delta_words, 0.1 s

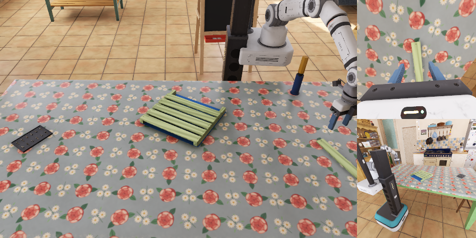R 649 775 898, -1 100 0, 94 1 35, 64. Base. Camera 1672, 0 64 77, 100 0 0

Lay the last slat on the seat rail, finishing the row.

R right 1 down 10 near 4 close 6
